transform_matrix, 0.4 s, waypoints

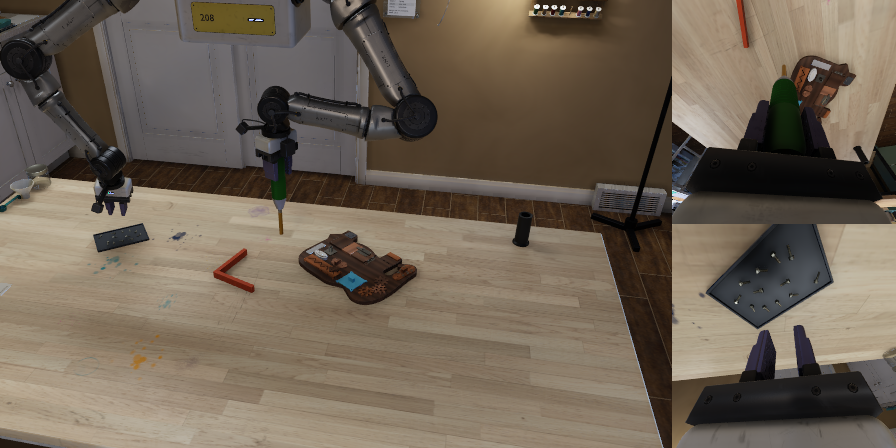R 126 -399 849, -19 -15 -97, 24 -97 10, 26. L 216 131 1072, 0 -1 -100, -88 47 0, 37. Base. Camera 1524 551 1780, -83 -17 -53, -20 98 0
right matrix: 0.950 0.244 -0.195 0.126 0.218 -0.965 -0.145 -0.399 -0.223 0.096 -0.970 0.849; gripper: 0.026
left matrix: -0.470 -0.882 -0.001 0.216 -0.882 0.470 -0.006 0.131 0.006 -0.002 -1.000 1.072; gripper: 0.037
base: 0.000 0.000 0.000

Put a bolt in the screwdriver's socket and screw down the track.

right matrix: 0.749 0.604 -0.273 0.103 0.566 -0.797 -0.209 -0.390 -0.344 0.002 -0.939 0.814
left matrix: -0.470 -0.882 -0.001 0.216 -0.882 0.470 -0.007 0.131 0.006 -0.003 -1.000 1.073; gripper: 0.000
